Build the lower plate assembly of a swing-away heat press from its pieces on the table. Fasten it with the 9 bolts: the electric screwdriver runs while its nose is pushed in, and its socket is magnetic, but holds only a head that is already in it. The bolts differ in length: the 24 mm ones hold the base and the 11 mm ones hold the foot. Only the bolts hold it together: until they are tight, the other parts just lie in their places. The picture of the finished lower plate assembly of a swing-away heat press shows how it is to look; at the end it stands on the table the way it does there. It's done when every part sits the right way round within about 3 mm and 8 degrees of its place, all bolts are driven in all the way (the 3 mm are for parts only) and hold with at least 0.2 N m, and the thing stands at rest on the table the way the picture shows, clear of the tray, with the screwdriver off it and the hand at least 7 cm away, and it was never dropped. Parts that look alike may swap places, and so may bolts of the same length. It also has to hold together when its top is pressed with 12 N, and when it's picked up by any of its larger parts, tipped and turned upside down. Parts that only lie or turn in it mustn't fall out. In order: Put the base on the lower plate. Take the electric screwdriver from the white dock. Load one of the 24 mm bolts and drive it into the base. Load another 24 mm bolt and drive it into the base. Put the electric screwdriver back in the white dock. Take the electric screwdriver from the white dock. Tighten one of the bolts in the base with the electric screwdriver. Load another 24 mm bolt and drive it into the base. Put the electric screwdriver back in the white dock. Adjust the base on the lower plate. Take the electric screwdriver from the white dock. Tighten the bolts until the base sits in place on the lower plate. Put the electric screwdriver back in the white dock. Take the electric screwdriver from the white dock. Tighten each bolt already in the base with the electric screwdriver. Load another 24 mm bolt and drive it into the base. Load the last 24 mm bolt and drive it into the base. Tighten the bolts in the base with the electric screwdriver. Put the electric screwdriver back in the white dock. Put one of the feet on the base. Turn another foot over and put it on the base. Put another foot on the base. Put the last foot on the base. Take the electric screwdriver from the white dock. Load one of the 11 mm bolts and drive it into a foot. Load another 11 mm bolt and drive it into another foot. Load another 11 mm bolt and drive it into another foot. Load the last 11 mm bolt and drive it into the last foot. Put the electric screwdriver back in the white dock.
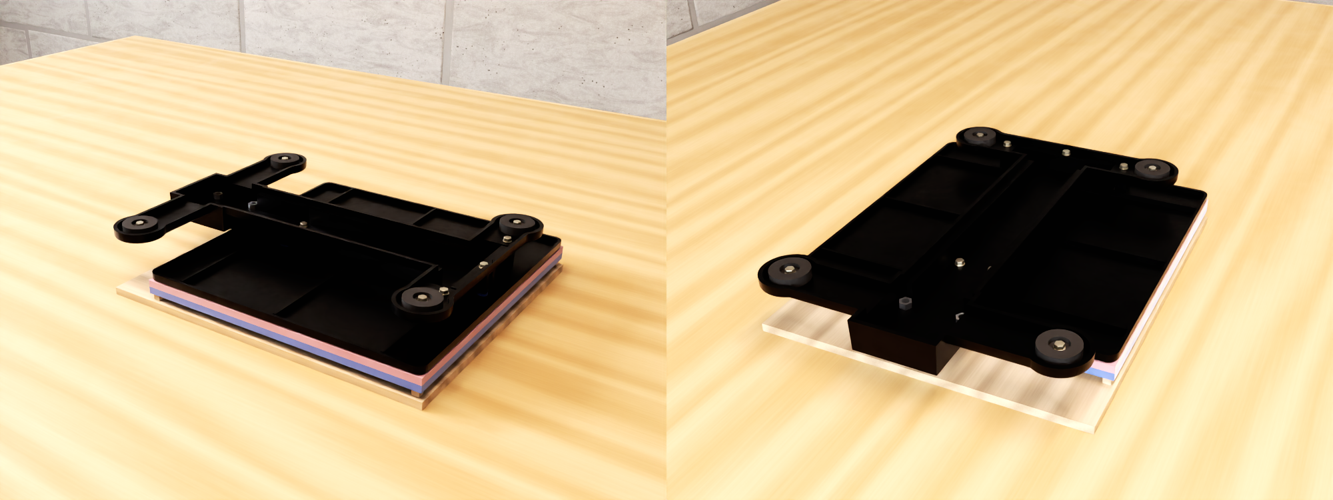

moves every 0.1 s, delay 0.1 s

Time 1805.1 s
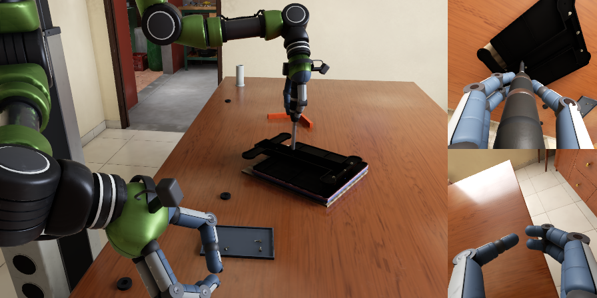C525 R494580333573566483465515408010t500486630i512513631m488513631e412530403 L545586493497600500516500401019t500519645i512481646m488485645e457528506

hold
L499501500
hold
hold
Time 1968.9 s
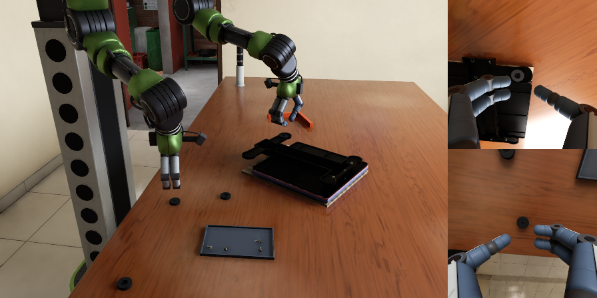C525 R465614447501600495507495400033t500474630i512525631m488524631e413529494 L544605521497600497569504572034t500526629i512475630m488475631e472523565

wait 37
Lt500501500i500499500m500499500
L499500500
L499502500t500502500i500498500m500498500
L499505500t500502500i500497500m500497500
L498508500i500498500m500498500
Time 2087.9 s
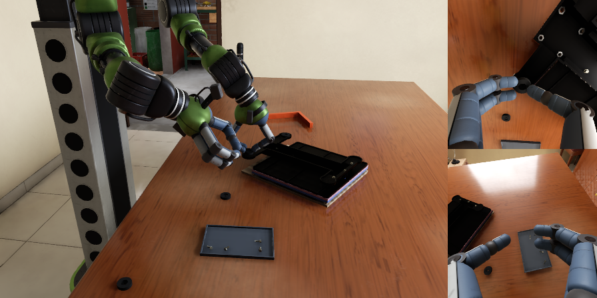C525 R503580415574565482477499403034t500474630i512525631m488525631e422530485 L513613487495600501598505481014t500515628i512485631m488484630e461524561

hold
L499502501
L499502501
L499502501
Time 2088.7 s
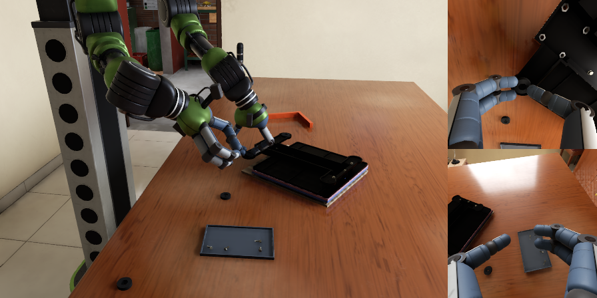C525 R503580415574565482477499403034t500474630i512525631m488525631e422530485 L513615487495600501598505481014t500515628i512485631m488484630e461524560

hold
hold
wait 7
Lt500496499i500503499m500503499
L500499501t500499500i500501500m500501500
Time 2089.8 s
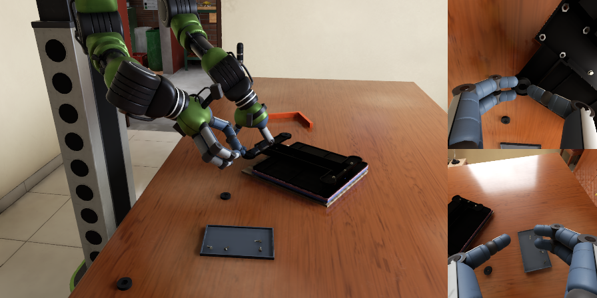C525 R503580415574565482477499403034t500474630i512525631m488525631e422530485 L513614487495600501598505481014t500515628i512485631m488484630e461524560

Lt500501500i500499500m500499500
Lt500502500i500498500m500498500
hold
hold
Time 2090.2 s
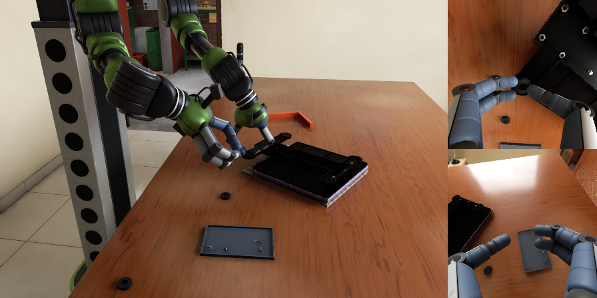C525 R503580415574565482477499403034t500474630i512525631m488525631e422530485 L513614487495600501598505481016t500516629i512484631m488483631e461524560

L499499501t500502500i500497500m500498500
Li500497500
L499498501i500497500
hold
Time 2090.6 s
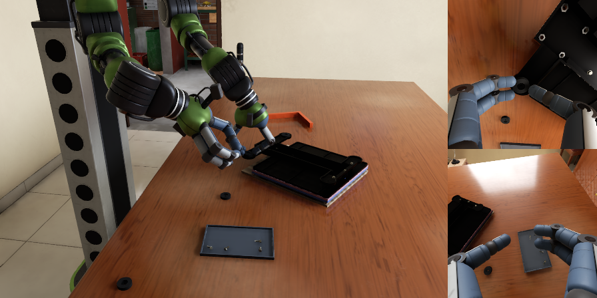C525 R503580415574565482477499403034t500474630i512525631m488525631e422530485 L513614487495600501598505481020t500518629i512482631m488481631e461524560

Lt500503500i500495500m500498500
L499498501
L499497501t500505501m500496500
L499495501m500496500
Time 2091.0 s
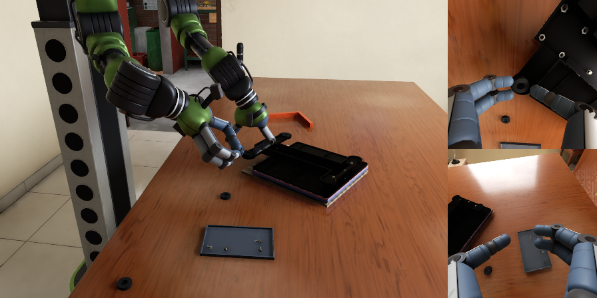C525 R503580415574565482477499403034t500474630i512525631m488525631e422530485 L513614487495600501598505481026t500521629i512477631m488480631e461524561

L499491501t500504501i500498500m500496500
L499485501t500503500
L499480501
L499477501
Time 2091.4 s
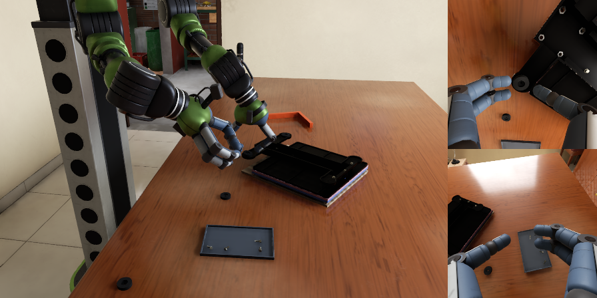C525 R503580415574565482477499403034t500474630i512525631m488525631e422530485 L513611487495600501598505481033t500525630i512475631m488475631e460525562

L500478501
L500484501
hold
hold
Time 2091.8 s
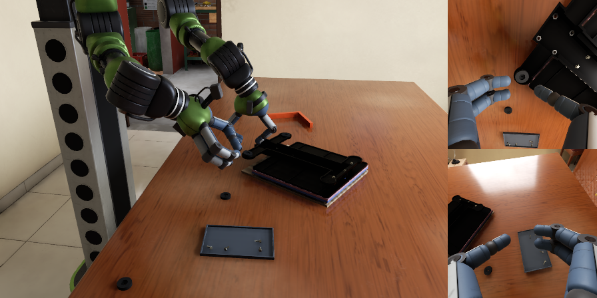C525 R503580415574565482477499403034t500474630i512525631m488525631e422530485 L513605487495600501598505481034t500526630i512475631m488475631e459525564

L499498501
hold
hold
hold
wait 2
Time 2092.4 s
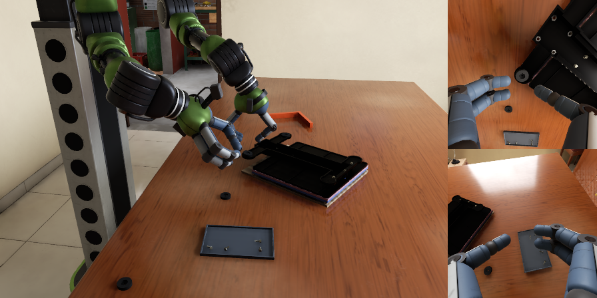C525 R503580415574565482477499403034t500474630i512525631m488525631e422530485 L513605487495600501598505481034t500526630i512475631m488475631e459525564

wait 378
L500500501500501500500
L500501501500504499500
L500504501500509499500t500501500m500499500
L500507501500515499500
L500510501500520500500t500501500i500499500
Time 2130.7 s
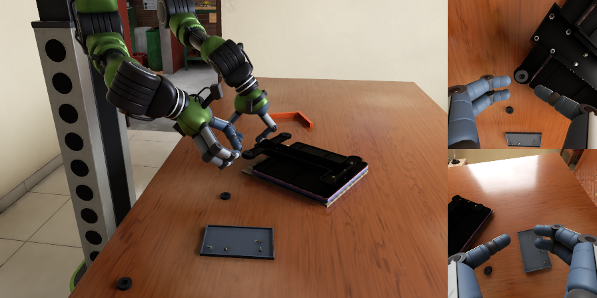C525 R503580415574565482477499403034t500474630i512525631m488525631e422530485 L513605487496600501597504476035t500526630i512475631m488475631e459525564

L500512501500523500500m500499500
L500512502500523500500
L500512502500520499500
L500511502499516499500
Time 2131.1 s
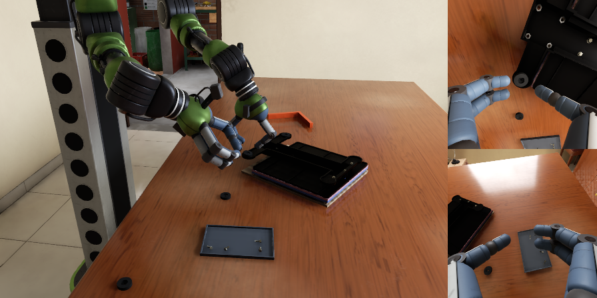C525 R503580415574565482477499403034t500474630i512525631m488525631e422530485 L514609487496600503588505452036t500527630i512474631m488474631e459526566

L500511502499511500500
L499510502
L499508501
L499505501
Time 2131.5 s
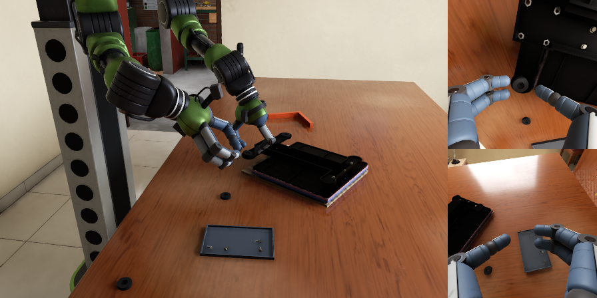C525 R503580415574565482477499403034t500474630i512525631m488525631e422530485 L514613488497600503583505444036t500527630i512474631m488474631e460526566

L500503501
hold
hold
Lt500499500i500501500m500501500
Lt500497499i500503499m500502499
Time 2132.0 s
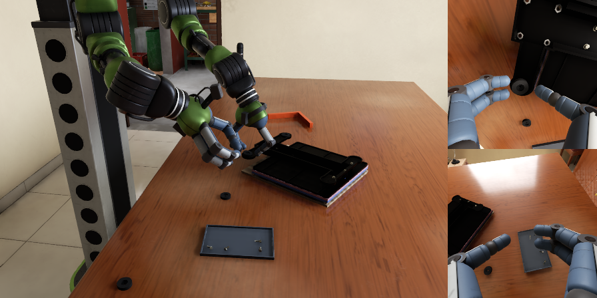C525 R503580415574565482477499403034t500474630i512525631m488525631e422530485 L514614488496600503582504444035t500527630i512474631m488474631e460526565

Lt500495498i500504498m500504499
Lt500494497i500505498m500505498
Lt500495498i500504499
Lt500496499i500504499m500504499
Lt500499500i500502500m500502500
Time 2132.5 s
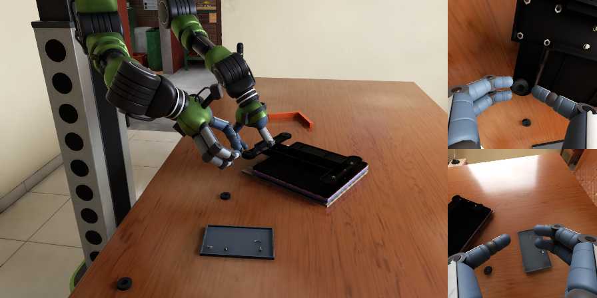C525 R503580415574565482477499403034t500474630i512525631m488525631e422530485 L514614488497600503582504444024t500521627i512479629m488479629e460526565

Lt500498500i500503500m500503500
Lt500498500
Lt500497500i500502500m500502500
Lt500499501
Lt500498500i500502500m500502500
Lt500498500i500503500m500503500
Lt500497499
Li500503500m500503500
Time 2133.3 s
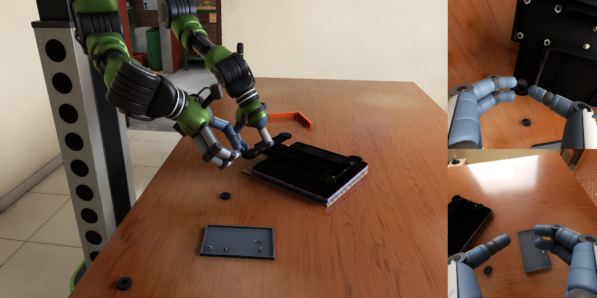C525 R503580415574565482477499403034t500474630i512525631m488525631e422530485 L514614488497600503582504444015t500516627i512485629m488484629e460526565

Lt500503503i500498502m500498502
hold
Li500497501
hold
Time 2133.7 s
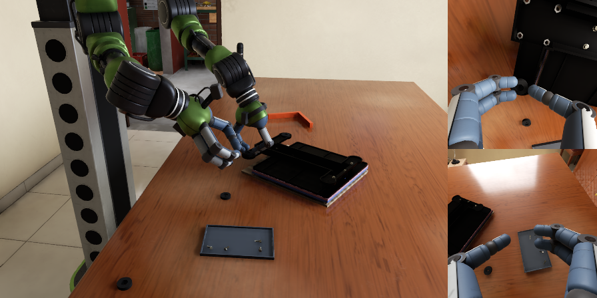C525 R503580415574565482477499403034t500474630i512525631m488525631e422530485 L514614488497600503582504444017t500518630i512484630m488484630e460526565

Lm500498501
hold
Li500498501
hold
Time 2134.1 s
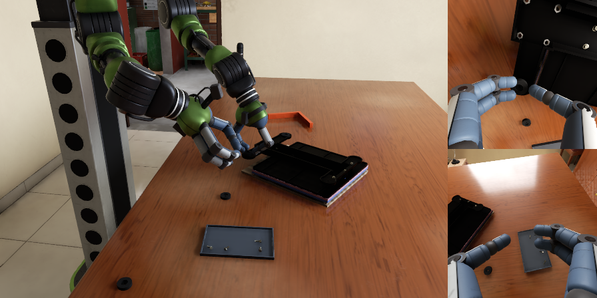C525 R503580415574565482477499403034t500474630i512525631m488525631e422530485 L514614488496600503582504444018t500518630i512483630m488484630e460526565

Lm500498502
Lm500497502
hold
hold
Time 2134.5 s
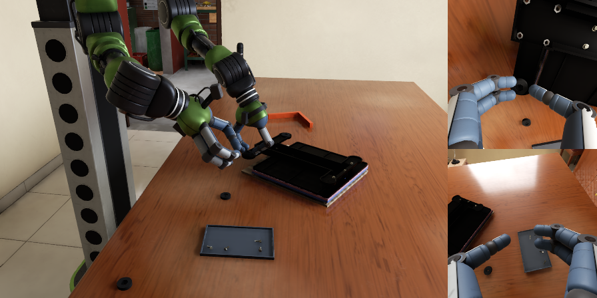C525 R503580415574565482477499403034t500474630i512525631m488525631e422530485 L514614488496600503582504444018t500518630i512483630m488483630e460526565

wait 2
L498500501
L498499501
L498498501
L499497501
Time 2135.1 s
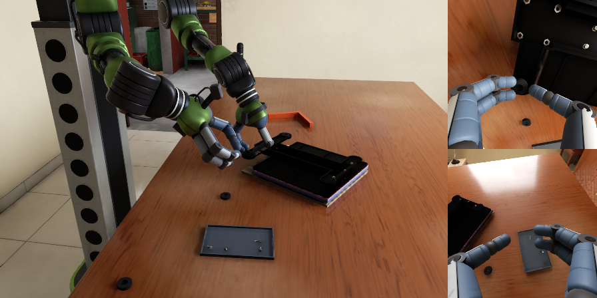C525 R503580415574565482477499403034t500474630i512525631m488525631e422530485 L514614488496600503582504444018t500518630i512483630m488483630e460526565

L499496501
L500496501t500503500i500498500m500495501
L500495501m500498500
L500494501i500498500m500499499
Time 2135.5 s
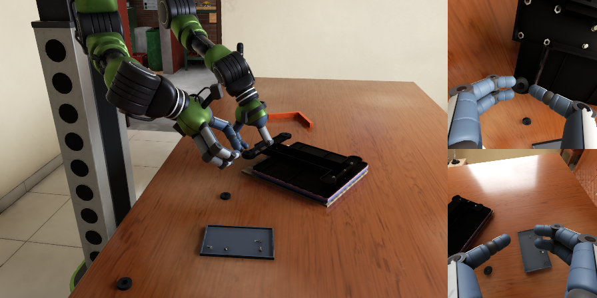C525 R503580415574565482477499403034t500474630i512525631m488525631e422530485 L514613488496600503582504444022t500520630i512481631m488479632e459526566

L499491501t500504500i500496500m500498499
L499489501t500503500i500497500m500498499
L499486501t500505500i500496500m500496500
L499484501m500497500
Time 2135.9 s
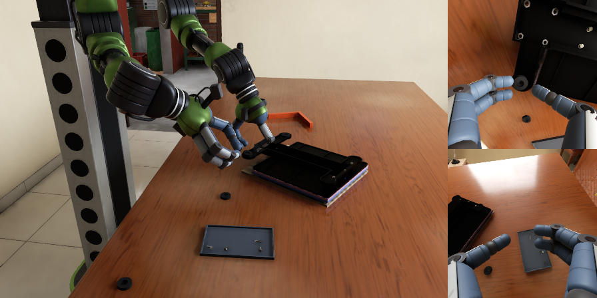C525 R503580415574565482477499403034t500474630i512525631m488525631e422530485 L514610488497600503582504444028t500523630i512478631m488478631e459526567

L499482501
L500483501
L500487501
hold
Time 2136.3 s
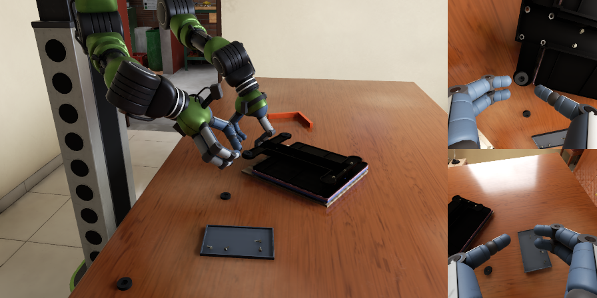C525 R503580415574565482477499403034t500474630i512525631m488525631e422530485 L514605488497600503582504444034t500527630i512476631m488475631e458527568

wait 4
L499499501
hold
hold
hold
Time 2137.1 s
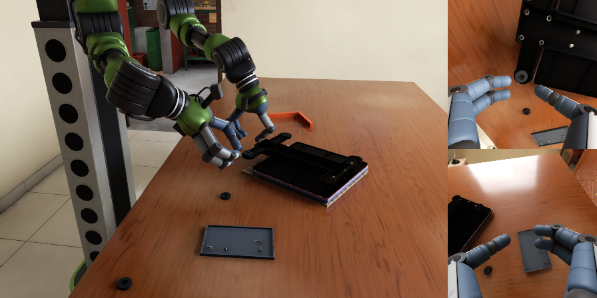C525 R503580415574565482477499403034t500474630i512525631m488525631e422530485 L514604488496600503582504444034t500527630i512476631m488475631e458527568

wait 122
L499500501
L499504501499500498500
L499508500498500497500
L499514500497500495500
L499518500496500494500
L498518500496500494500
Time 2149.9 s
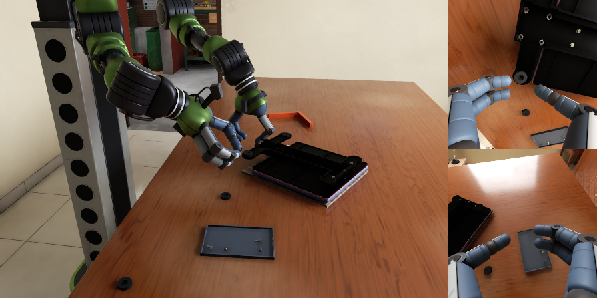C525 R503580415574565482477499403034t500474630i512525631m488525631e422530485 L514607487500600501583501444034t500527630i512476631m488475631e457527569

L498516501
L499512501498500497500
L499510501
L500508501
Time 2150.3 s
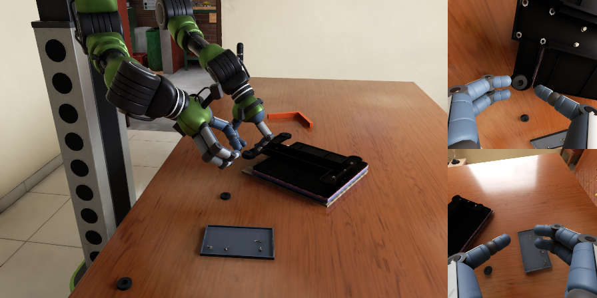C525 R503580415574565482477499403034t500474630i512525631m488525631e422530485 L514612487504600498583495444034t500527630i512476631m488475631e457527569

L500506500
hold
hold
L501500500
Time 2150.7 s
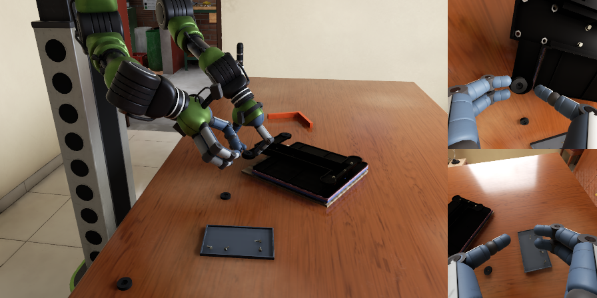C525 R503580415574565482477499403034t500474630i512525631m488525631e422530485 L514614487505600498583495444034t500527630i512476631m488475631e457527568

hold
L502499500
L503499500
L503499499
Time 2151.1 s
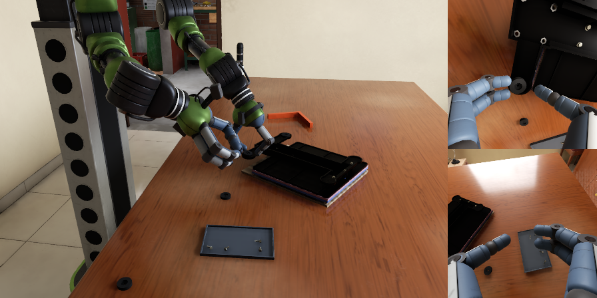C525 R503580415574565482477499403034t500474630i512525631m488525631e422530485 L514614487505600498582495444034t500527630i512476631m488475631e458527568

L503499499
hold
L502499500
hold
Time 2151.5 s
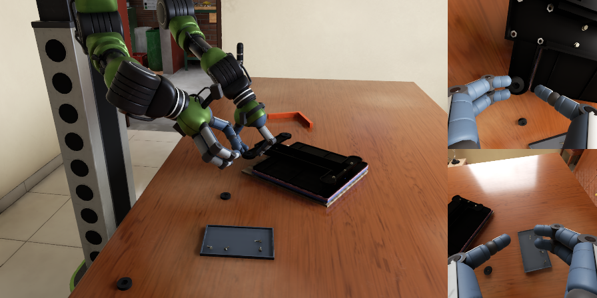C525 R503580415574565482477499403034t500474630i512525631m488525631e422530485 L515614486505600498582495444034t500527630i512476631m488475631e458526567

hold
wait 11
L498499502
L498497502
L497495502
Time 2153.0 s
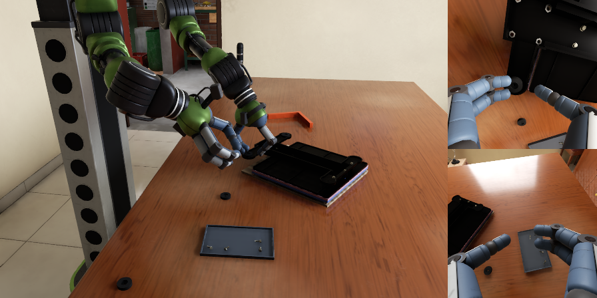C525 R503580415574565482477499403034t500474630i512525631m488525631e422530485 L516614486505600498583495444034t500527630i512476631m488475631e458526567

L497492502
L497488502
L497482503
L496478503
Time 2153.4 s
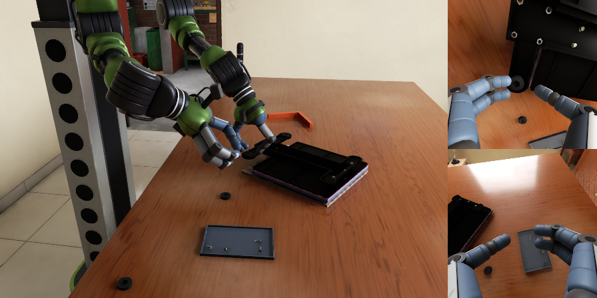C525 R503580415574565482477499403034t500474630i512525631m488525631e422530485 L515612487505600498583495444034t500527630i512476631m488475631e457527568

L496477503
L497480502
L498487502
hold
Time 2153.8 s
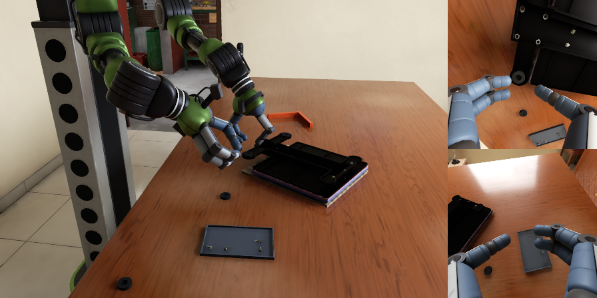C525 R503580415574565482477499403034t500474630i512525631m488525631e422530485 L514605487505600498582495444034t500527630i512476631m488475631e456528571

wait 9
L499499501
hold
hold
hold
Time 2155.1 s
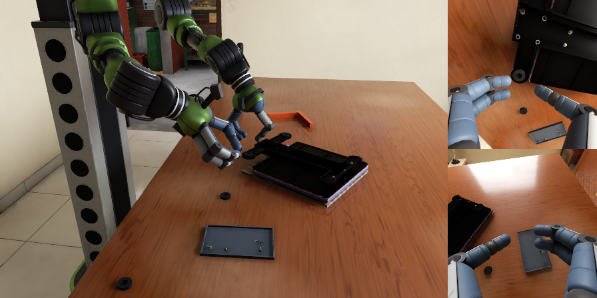C525 R503580415574565482477499403034t500474630i512525631m488525631e422530485 L514604487505600498583495444034t500527630i512476631m488475631e455528572

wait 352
L499498501
L499496501
L499491501
L499484501
L500477503
L500472508499499500500
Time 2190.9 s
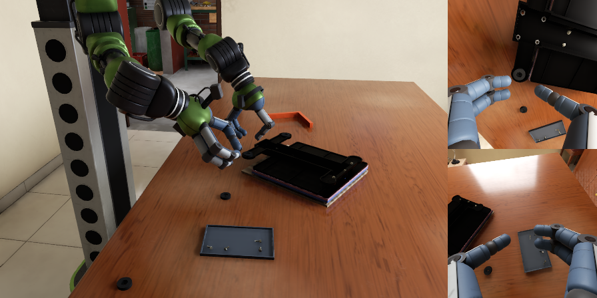C525 R503580415574565482477499403034t500474630i512525631m488525631e422530485 L514601487505600498582495444034t500527630i512476631m488475631e455528573

L501469517499497500500i500499499
L501470529499495500500
L502472542500492500500
L503475554500489499500i500499500
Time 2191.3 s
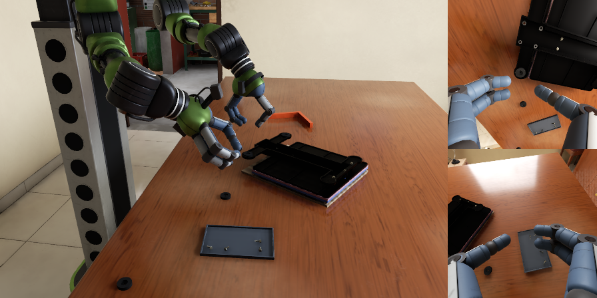C525 R503580415574565482477499403034t500474630i512525631m488525631e422530485 L514592493505600497584494447035t500527630i512475630m488475631e452529579

L505477562500487499500m500499499
L505480568501486499500
L505481571501484500500t500501500
L505481573501483500500i500499500m500499500
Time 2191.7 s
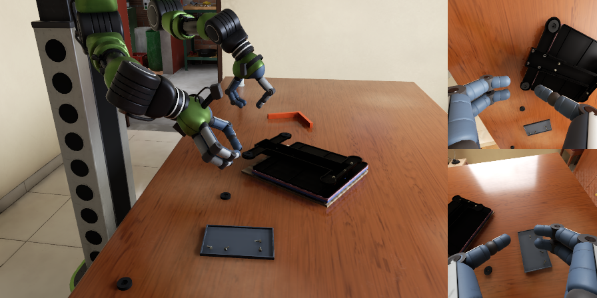C525 R503580415574565482477499403034t500474630i512525631m488525631e422530485 L516585511506600497591493458035t500527630i512474630m488474630e444530591

L505481573501482501500
L505481572502481501500
L505481572502480501500t500501499i500499500m500499500
L504481572502478501500
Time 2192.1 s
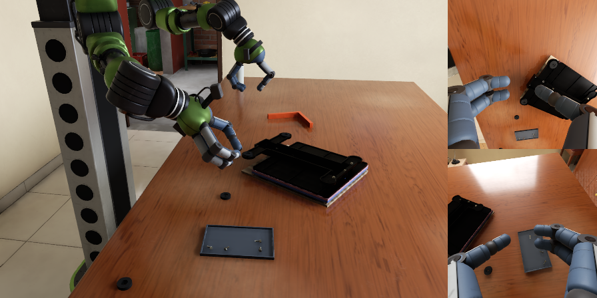C525 R503580415574565482477499403034t500474630i512525631m488525631e423530485 L517579534505600499597495476037t500528630i512474630m488474630e435529600

L504481572502477501500i500499500m500499500
L504481571502476501500t500501500
L505480571502475501500i500499500m500499500
L506480571502473501500
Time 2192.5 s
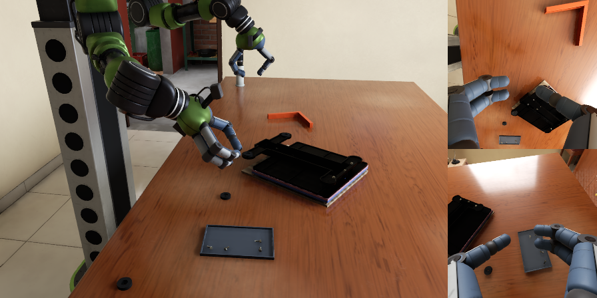C525 R503580415574565482477499403034t500474630i512525631m488525631e423530485 L519573556504600501600496501039t500529629i512473630m488473630e426527601

L506480572502472501500t500501500i500499500m500499500
L506481572501471500500
L507481572501471500500i500499500m500499500
L507481573501470500500
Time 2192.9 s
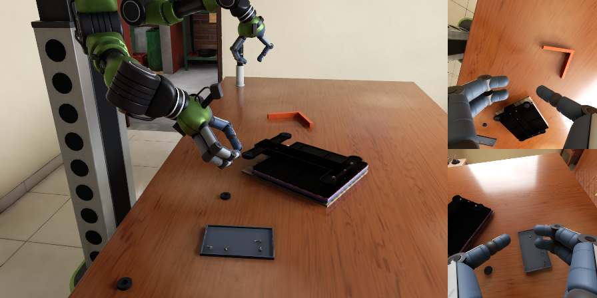C525 R503580415574565482477499403034t500474630i512525631m488525631e422530485 L520568575502600503597497526040t500529629i512472630m488472630e422527598

L507481573501470500500t500501500i500499500m500499500
L506481573501470499500
L506481572501470499500i500499500m500499500
L506482573501470499500
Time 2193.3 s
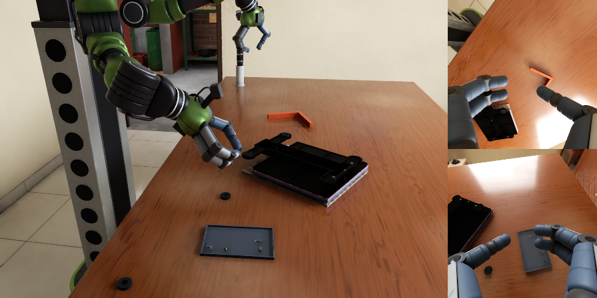C525 R503580415574565482477499403034t500474630i512525631m488525631e422530485 L522561600502600503581497558042t500530629i512471630m488471630e425528590

L506481573500471498500t500501500i500499500m500499500
L506482573500472499500
L506481572500473499500i500499500m500499500
L506481573501474499500
